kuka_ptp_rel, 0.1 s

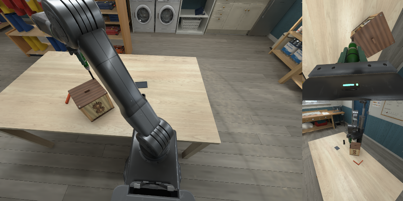R joints -54 44 51 0 85 -48, 479 459 335, 0 1 -100, -98 -21 0, 30. Torso joints 470. Base. Camera -96 7 742, 59 4 -80, 7 -100 0

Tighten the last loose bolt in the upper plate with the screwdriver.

PTP_REL {A1 0.00, A2 -0.07, A3 -0.20, A4 0.00, A5 0.27, A6 0.00}
GRIP(14.0)
